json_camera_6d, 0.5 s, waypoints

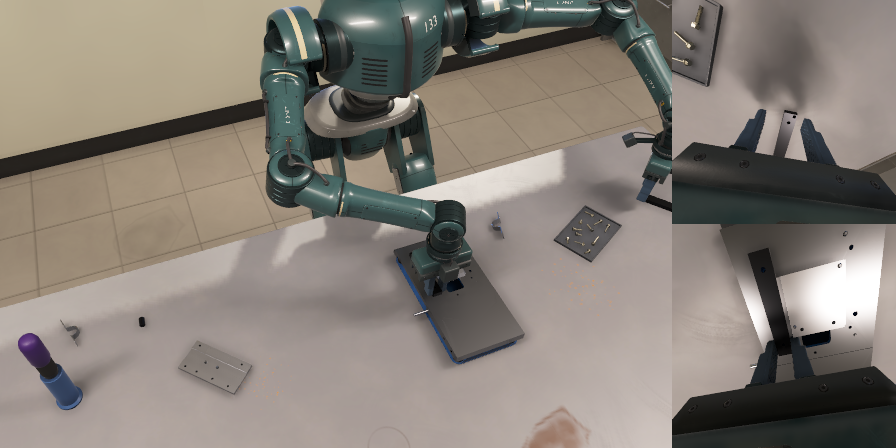R 208 131 1270, 1 66 75, 94 -27 23, 20. L 751 -85 1474, 0 66 75, 53 -64 56, 50. Base. Camera 1091, 0 -66 -75
{"right": {"position": [0.208, 0.131, 1.270], "rotation": [-0.352, -0.703, 0.618, 0.936, -0.270, 0.226], "gripper": 0.020}, "left": {"position": [0.751, -0.085, 1.474], "rotation": [-0.849, -0.397, 0.348, 0.528, -0.636, 0.563], "gripper": 0.050}, "base": [0.000, 0.000, 0.000]}

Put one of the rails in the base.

{"right": {"position": [0.208, 0.131, 1.270], "rotation": [-0.352, -0.701, 0.620, 0.936, -0.270, 0.226], "gripper": 0.034}, "left": {"position": [0.751, -0.085, 1.474], "rotation": [-0.849, -0.398, 0.348, 0.529, -0.635, 0.563], "gripper": 0.050}, "base": [0.000, 0.000, 0.000]}
